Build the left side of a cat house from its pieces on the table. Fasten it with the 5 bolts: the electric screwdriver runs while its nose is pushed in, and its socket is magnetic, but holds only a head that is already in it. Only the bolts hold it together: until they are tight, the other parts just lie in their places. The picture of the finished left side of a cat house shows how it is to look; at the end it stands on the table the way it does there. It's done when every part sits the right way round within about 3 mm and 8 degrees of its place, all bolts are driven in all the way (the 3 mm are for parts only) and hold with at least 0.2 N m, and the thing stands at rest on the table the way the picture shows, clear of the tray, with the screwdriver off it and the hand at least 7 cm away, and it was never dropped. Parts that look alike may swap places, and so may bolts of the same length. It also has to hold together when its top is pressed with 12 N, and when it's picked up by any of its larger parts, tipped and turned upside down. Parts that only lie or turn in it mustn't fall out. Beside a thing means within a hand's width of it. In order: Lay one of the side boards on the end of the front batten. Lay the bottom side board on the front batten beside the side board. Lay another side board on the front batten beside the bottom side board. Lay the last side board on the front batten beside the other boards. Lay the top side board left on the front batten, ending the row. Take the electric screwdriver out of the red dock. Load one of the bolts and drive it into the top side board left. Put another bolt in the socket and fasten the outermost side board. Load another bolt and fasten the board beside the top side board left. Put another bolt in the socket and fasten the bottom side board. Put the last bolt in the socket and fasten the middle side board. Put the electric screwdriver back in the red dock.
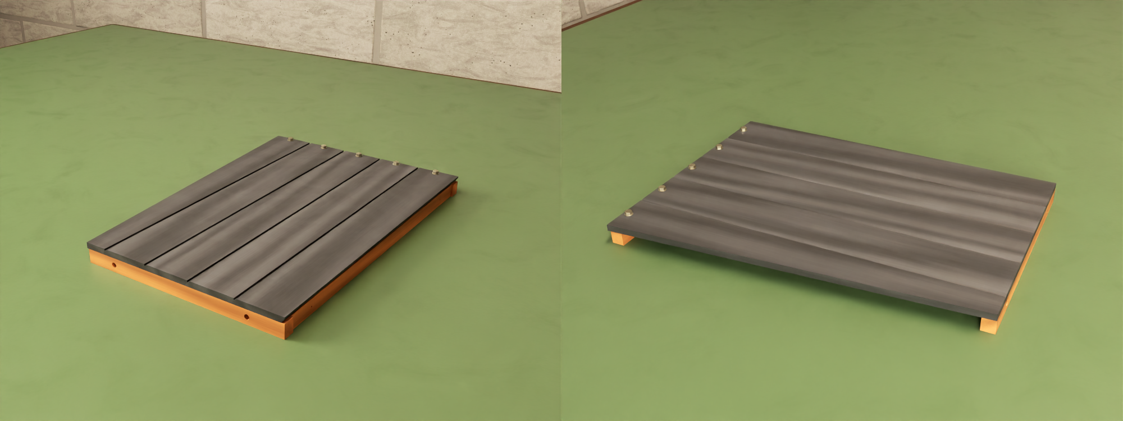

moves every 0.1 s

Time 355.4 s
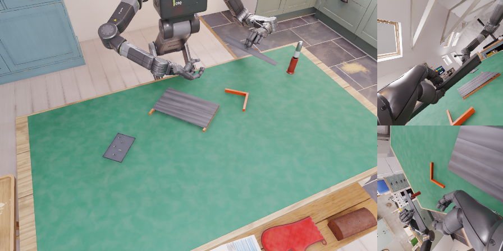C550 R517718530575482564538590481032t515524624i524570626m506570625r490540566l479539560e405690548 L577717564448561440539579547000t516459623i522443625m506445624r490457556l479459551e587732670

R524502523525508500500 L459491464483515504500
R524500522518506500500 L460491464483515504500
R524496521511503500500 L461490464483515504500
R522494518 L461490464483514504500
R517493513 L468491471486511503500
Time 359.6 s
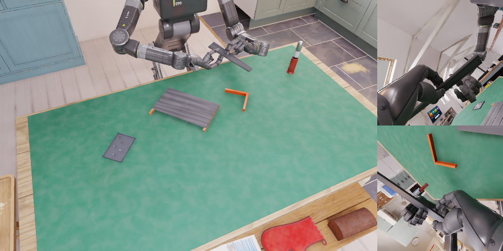C550 R540713546579466552538593505031t515524624i524569626m506570625r490540566l479539560e418695545 L549709541423532445539592499000t516459623i522443625m507445624r490457556l479459551e573735635

R504497504t500508500i500494500m500492500
R502497503t500504500i500494500m500495500
R501496502t500503500i500494500m500495500
Rt500503500m500496500
hold
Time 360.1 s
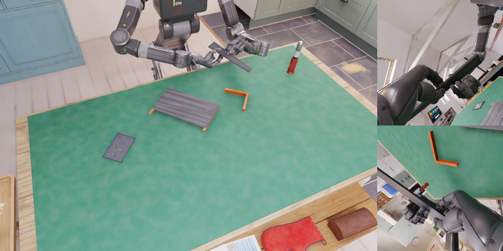C550 R542712547579466551537593505014t515531624i524560626m506561625r490540566l479539560e418695545 L549709541423532445539592499000t515459623i522443625m506445625r490457556l479459551e573735635

Rt501500500i499498500m500499500
R500499501t501505499i499495499m500497499r500500499l500500499
Rt501512496i498492497m500494497r500500497l500500498
Rt502519493i498489496m500491496l501500497
Rr500500497
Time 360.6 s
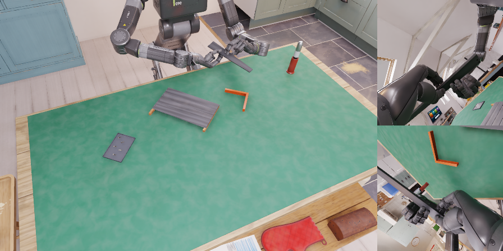C550 R542712547579466551537593505001t516539622i523556625m506555623r490540564l479539558e418695545 L549709541423532445539592499000t516459623i522443625m506445625r490457556l479459551e573735635

Rt501512496i499491497r500500497l501500497
Ri499490497
Rt501513496m499494498r500500497l500500498
Rt501513495i498489496r500500497l500500498
Rt501514495l500500498
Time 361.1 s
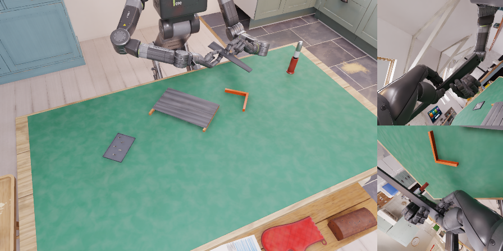C550 R542712547579466551537593505000t516539623i524555625m506554624r490540560l480539554e418695545 L549709541423532444539592499000t516459623i522443625m506445625r490457556l479459551e573735635

Rr500501497l500501498
hold
hold
Rr500501499l500501499
Rm500494497
Rr499501499
Rr499501499l499501500
Rr500502499
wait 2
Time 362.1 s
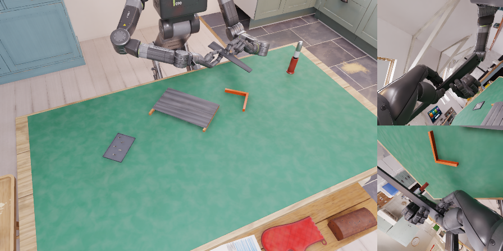C550 R542712547579466551537593505000t516539623i524555625m506554624r490544556l478541551e418695545 L549709541423532445539592499000t516459623i522443625m506445625r490457556l479459551e573735635

hold
hold
hold
hold
Ri497489495
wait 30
Li500506498
hold
hold
hold
Lt500491497i499505498m500505498
Lt500497499i500501499m500501499
Lt500501500i500499500m500499500
Lt500501500i500499500m500499500
Lt500502500i500498500m500498500
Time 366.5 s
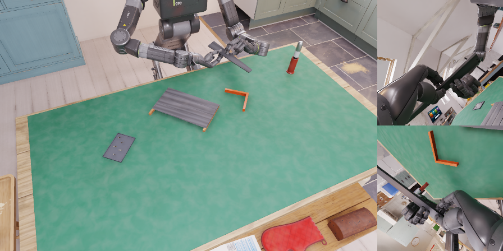C550 R542712547579466551537593505000t516539623i524555625m506554624r490544556l478541551e418695545 L549709541423532444539592499004t516460623i523441625m506443625r490457556l479459551e573735635

Lt500502500i500498500m500498500
Lt500504500i500496500m500496500
hold
Li500499500
Lt500503500m500498500r500502503l500502502
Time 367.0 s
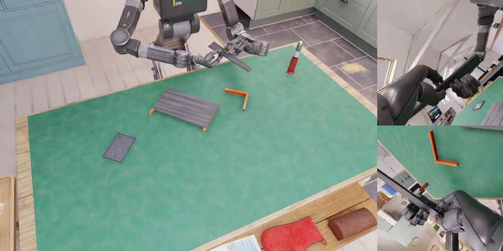C550 R542712547579466551537593505000t516539623i524554625m506554624r490544556l478541551e418695545 L549709541423532445539592499012t516464623i523437625m506439625r490457556l479459551e573735635

Lt499506501i500498500m500496500r500502506l500502505
L500499502t499509501i500495500m500494500r500502506l500502505
L501499503m500495500r500500503l500500502
L504498504t500505500r500500502l500500502
L507496507r500500502
